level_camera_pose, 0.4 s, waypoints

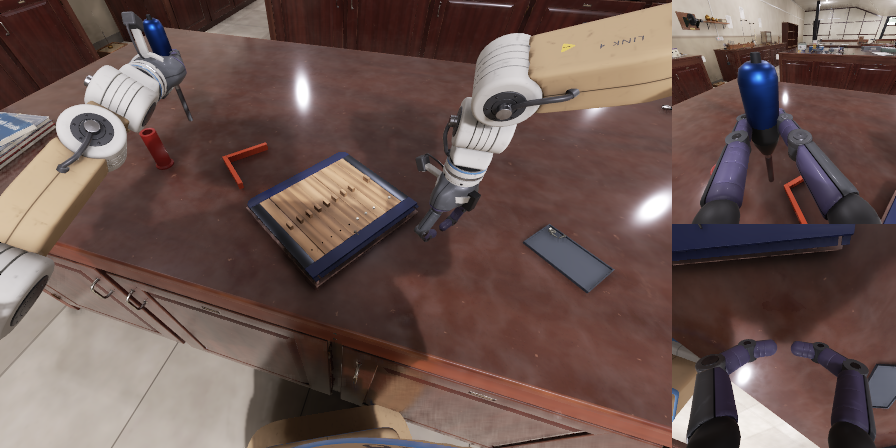R 196 462 360, -1 100 0, 83 1 55, 14, tips 0 -16 130, 0 15 131. L -315 240 633, -7 12 99, 100 -3 8, 17, tips 0 -7 151, 0 -40 157. Base. Head -8 50. Camera 548, 0 77 64, 100 0 0
R549615340499600500583501555014t500500500i500500500 L421560408493512599600497508017t500500500i500500500 B500500500 E500500

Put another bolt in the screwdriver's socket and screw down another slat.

L421560408493513599600497508002t502446453i498570479 B541592499
